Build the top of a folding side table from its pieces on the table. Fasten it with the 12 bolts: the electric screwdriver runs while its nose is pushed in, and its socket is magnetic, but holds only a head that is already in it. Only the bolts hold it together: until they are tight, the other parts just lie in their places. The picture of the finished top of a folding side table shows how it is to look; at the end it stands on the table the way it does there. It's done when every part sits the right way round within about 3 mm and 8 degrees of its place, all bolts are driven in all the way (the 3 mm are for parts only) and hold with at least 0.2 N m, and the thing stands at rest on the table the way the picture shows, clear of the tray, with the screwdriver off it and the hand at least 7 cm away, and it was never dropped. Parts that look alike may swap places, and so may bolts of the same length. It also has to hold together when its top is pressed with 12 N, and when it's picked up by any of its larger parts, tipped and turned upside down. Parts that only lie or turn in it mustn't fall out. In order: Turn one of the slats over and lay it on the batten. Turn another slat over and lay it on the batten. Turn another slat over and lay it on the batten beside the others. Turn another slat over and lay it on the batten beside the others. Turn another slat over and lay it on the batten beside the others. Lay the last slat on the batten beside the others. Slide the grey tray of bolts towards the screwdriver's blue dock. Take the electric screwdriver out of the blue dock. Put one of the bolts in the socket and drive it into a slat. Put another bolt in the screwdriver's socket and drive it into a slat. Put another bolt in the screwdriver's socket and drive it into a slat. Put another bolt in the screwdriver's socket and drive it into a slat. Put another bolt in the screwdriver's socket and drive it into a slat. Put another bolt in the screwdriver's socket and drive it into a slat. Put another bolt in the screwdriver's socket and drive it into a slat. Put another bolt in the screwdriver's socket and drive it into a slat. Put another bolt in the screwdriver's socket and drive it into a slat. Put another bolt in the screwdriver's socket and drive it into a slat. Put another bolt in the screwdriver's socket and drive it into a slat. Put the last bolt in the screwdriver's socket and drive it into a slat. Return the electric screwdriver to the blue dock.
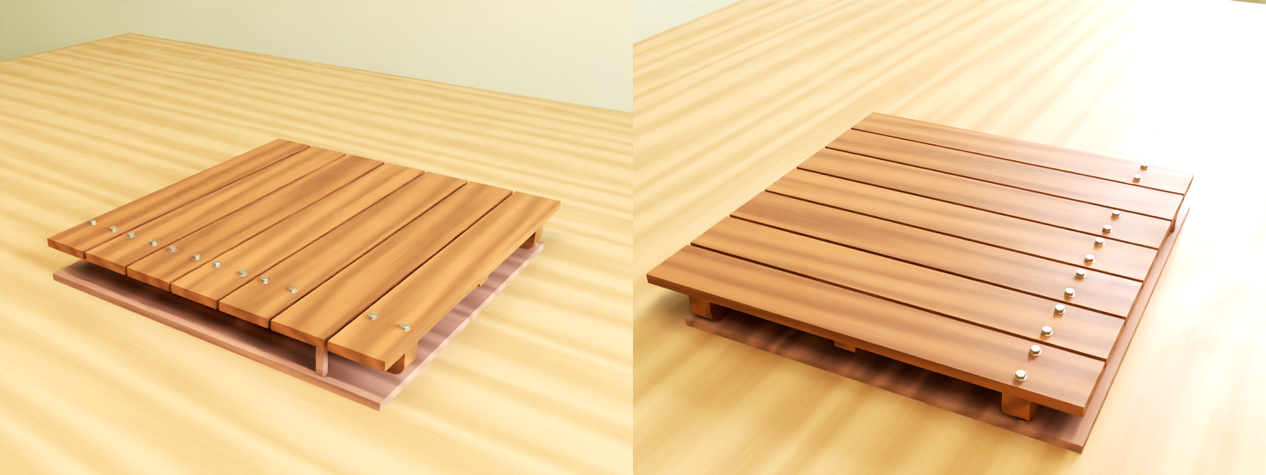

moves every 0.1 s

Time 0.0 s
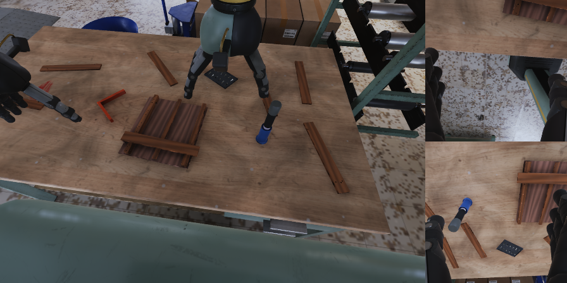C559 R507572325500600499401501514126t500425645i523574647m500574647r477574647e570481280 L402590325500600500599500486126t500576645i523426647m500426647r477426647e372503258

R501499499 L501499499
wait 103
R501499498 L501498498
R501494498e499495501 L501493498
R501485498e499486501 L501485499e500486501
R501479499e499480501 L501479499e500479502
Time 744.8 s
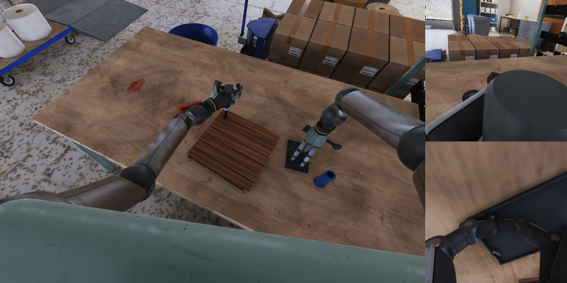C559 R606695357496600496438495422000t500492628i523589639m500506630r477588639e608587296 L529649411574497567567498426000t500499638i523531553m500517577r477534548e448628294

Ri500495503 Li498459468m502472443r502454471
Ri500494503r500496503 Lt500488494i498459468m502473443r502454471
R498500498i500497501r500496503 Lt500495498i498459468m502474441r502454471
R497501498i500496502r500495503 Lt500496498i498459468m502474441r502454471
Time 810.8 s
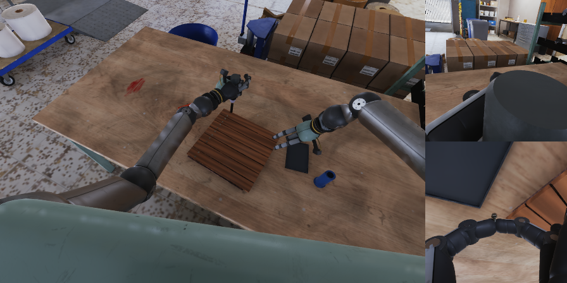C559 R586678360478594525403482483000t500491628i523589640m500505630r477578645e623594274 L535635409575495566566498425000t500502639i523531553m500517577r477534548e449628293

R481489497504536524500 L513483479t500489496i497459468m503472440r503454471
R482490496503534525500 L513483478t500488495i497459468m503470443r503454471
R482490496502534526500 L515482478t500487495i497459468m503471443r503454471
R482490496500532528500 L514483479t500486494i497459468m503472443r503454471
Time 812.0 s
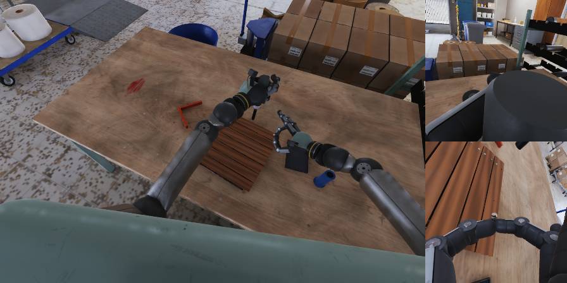C559 R563664358441541570532433567000t500491628i523589640m500505630r477578645e620615236 L554615384575495567566498425000t500500638i523531553m500517577r477534548e457636275

R482491497491514538500 L509487485t500497499i497459468m503474442r503454471
R481491497490512539500 L509488486t500492497i497459468m503474441r503454471
R482491497490509538500 L508490487i497459468m502472444r503454471
R482491498491506536500 L506491488t500489496i497459468m503472441r503454471e503500497
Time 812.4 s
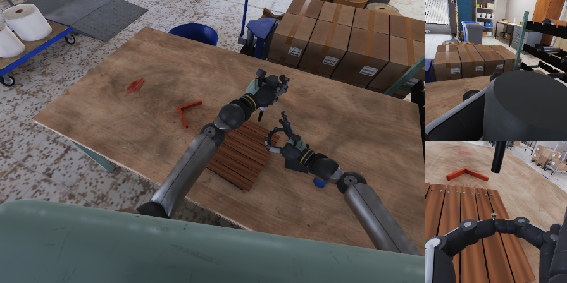C559 R555660357436516575571474566000t500491628i523589640m500505630r477578645e608625229 L558611378575495566566498425000t500502639i523531553m500517577r477534548e460636272

R483492501492504531500 L505494490t500488495i497459468m503471443r503454471e498500500
R484495505494503523500 L503499493t500487495i497459468m503474441r503454471e495500502
R484498510497501511500 L501503496t500486494i497459468m503472443r503454471e494500504
R487499512499500504500 L499504499t500486494i497459468m503474441r503454471
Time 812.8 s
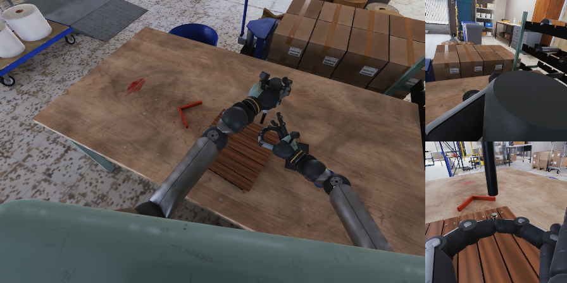C559 R549658360436503577577500564000t500491628i523589640m500505630r477578645e599631231 L560611376575495567566498425000t500500638i523531553m500517577r477534548e458636272

R491499509 L499502499t500485493i497459468m503472443r503454471
R494499504 L499500499t500485493i497459468m503474441r503454471
L499499498t500484493i497459468m503472443r503454471
Lt500484492i497459468m503473443r503454471
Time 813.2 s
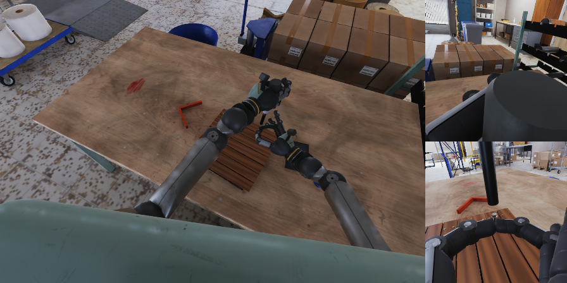C559 R547658362436503577577501564000t500491628i523589640m500505630r477578645e597632233 L560612376575495566566498425000t500499638i523531553m500517577r477534548e458636272

Lt500486493i497459468m503474442r503454471
Lt500494497i497459468m502472444r503454471
Lt500496499i497459468m503473443r503454471
Lt500497499i497459468m503474442r503454471
Li497459468m503474441r503454471
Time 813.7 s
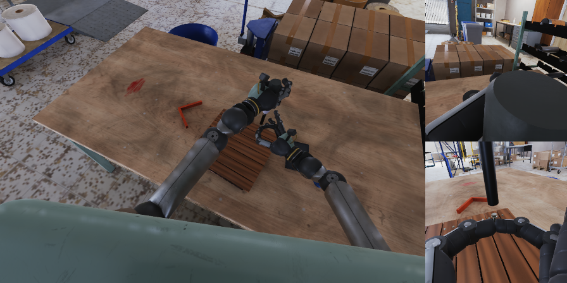C559 R547658362436503577577501564000t500491628i523589640m500505630r477578645e597632233 L560612376575495566566498425000t500502639i523531553m500517577r477534548e458636272

Lt500493497i497459468m503474441r503454471
Lt500491497i497459468m502472444r503454471
Lt500490496i497459468m503472441r503454471
Lt500489496i497459468m503472441r503454471
Lt500488495i497459468m503473442r503454471
Lt500487495i497459468m502472444r503454471
Lt500486495i497459468m503472441r503454471
Lt500486494i497459468m503471443r503454471
Lt500485494i497459468m503471442r503454471
Lt500485493i497459468m503472441r503454471
Lt500484493i497459468m503471443r503454471
L498499499499498500500t500483492i497459468m503471443r503454471
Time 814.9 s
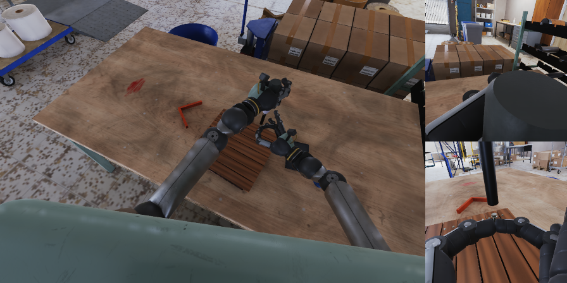C559 R547658362436503577577501564000t500491628i523589640m500505630r477578645e597632233 L560612376575495566566498425000t500500638i523531553m500517577r477534548e458636272

L496503501499494500500t500483491i497459468m503471443r503454471
L494506502500490501500t500492496i497459468m503471443r503454471e506502491
L493507502500488501500t500496498i497459468m503471443r503454471e503501494
L494505501499490500500t500497499i497459468m503471442r503454471e502500497
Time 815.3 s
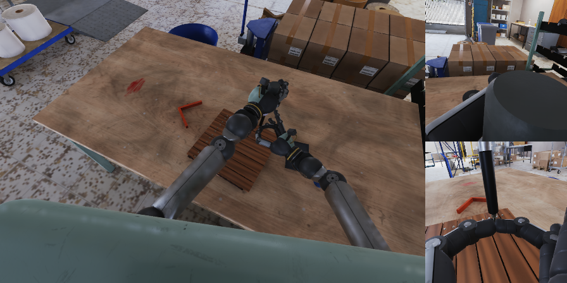C559 R547658362436503577577501564000t500491628i523589640m500505630r477578645e597632233 L557615377564495577577498436000t500501638i523531553m500517577r477534548e459637268

L496504501499494500500t500493497i497459468m503471442r503454471
L498503500t500491497i497459468m503471442r503454471
L500501498t500489496i497459468m503472441r503454471
Rm500496497 L500500497i497459468m503471443r503454471
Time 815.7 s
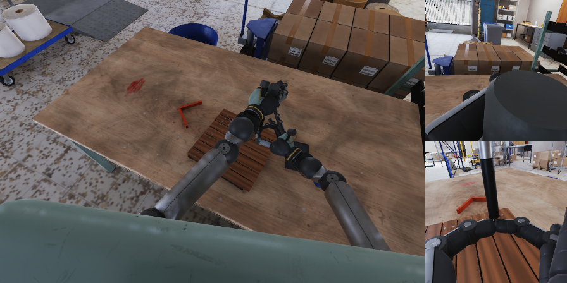C559 R547658362436503577577501564000t500491628i523589640m500505630r477578645e597632233 L557616378562496579579497438000t500501639i523531553m500517577r477534548e460637267

L500499498t500488495i497459468m503471442r503454471
L500499500t500487494i497459468m503472441r503454471
L498499502t500486494i497459468m503471443r503454471
L496498502t500486494i497459468m503471442r503454471
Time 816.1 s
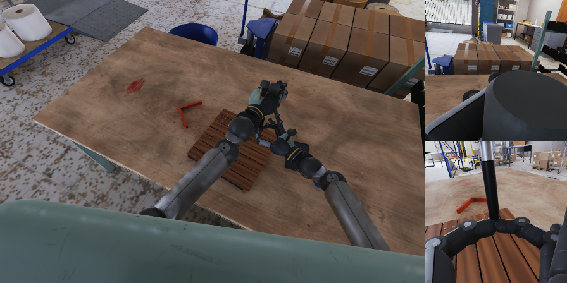C559 R547658362436503577577501564000t500491628i523589640m500506630r477578645e597632233 L557617378562496579579497438000t500500638i523531553m500517577r477534548e460637268

L496498499t500485493i497459468m503472441r503454471
L498498497t500485493i497459468m503473441r503454471
L500498497t500484493i497459468m503473441r503454471
L501499497t500484492i497459468m503473441r503454471
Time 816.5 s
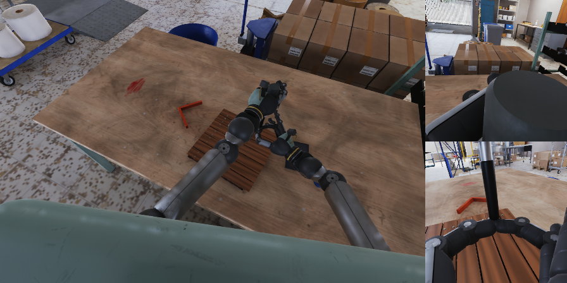C559 R547658362436503577577501564000t500491628i523589640m500506630r477578645e597632233 L557616378561495579579497438000t500499638i523531553m500517577r477534548e460637267

L500500499t500490496i497459468m503473441r503454471
L499501500t500495498i497459468m503473441r503454471
Lt500497499i497459468m503473441r503454471
L498499499500500500500i497459468m503473441r503454471
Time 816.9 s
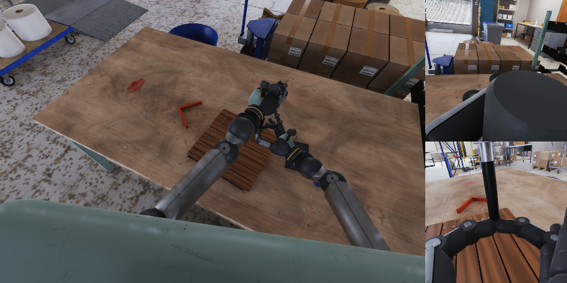C559 R547658362436503577577501564000t500491628i523589640m500506630r477578645e597632233 L557617378562496579579497438000t500502639i523531553m500517577r477534548e460637267

Lt500494498i497459468m503471443r503454471
L499499499t500492497i497459468m503471443r503454471
Lt500490496i497459468m503472443r503454471
Lt500489496i497459468m503470443r503454471
Lt500488495i497459468m503471442r503454471
Lt500488495i497459468m503472441r503454471
Lt500487494i497459468m503471443r503454471
Lt500486494i497459468m503471442r503454471
Lt500486493i497459468m503472441r503454471
Lt500485493i497459468m503471443r503454471
Lt500485493i497459468m503471442r503454471
Lt500485493i497459468m503472441r503454471
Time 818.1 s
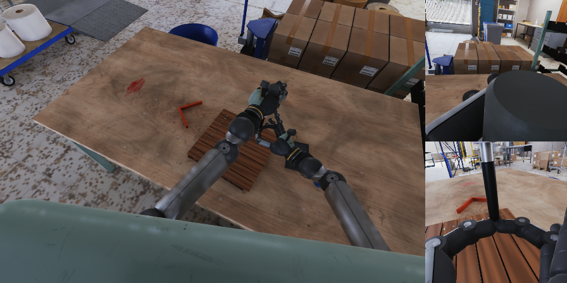C559 R547658362436503577577501564000t500491628i523589640m500506630r477578645e597632233 L557617378562496579579497438000t500499637i523531553m500517577r477534548e460637267

Lt500484493i497459468m503473441r503454471
Lt500484492i497459468m503473441r503454471
Lt500488495i497459468m503473441r503454471
Lt500495498i497459468m503473441r503454471
Lt500497499i497459468m503473441r503454471
Lt500494498i497459468m503473441r503454471
Rt500501499m500498499 Lt500491497i497459468m503471443r503454471
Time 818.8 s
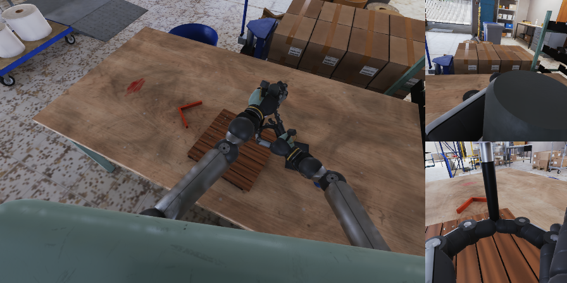C559 R547658362436503577577501564000t500491628i523589640m500506630r477578645e597632233 L557617378562496579579497438000t500502639i523531553m500517577r477534548e460637267

Rt500499500m500500501 Lt500490496i497459468m503471443r503454471
Rm500501500 Lt500488495i497459468m503472443r503454471
Rt500499500 Li497459468m503474442r503454471
Rt500498500m500502500 Lt500487494i497459468m503472444r503454471
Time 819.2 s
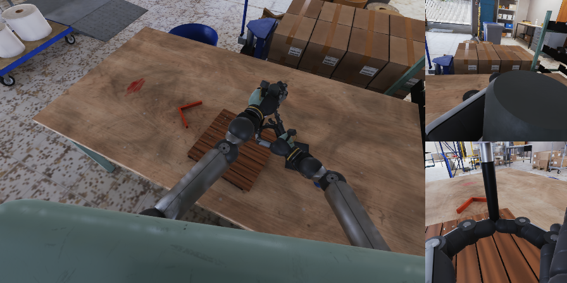C559 R547658362436503577577501564000t500491628i523589640m500506630r477578645e597632233 L557617378562496579579498438000t500501638i523531553m500517577r477534548e460637268

Rm500502500 Lt500486494i497459468m503472443r503454471
Rt500493500i500502499m500506500r500503499 Lt500486494i497459468m503474442r503454471
Rt500491501i500506495m500507500r500513493 Lt500485494i497459468m503472444r503454471
Rt500490501i500509493r500514492 Lt500485493i497459468m503473443r503454471
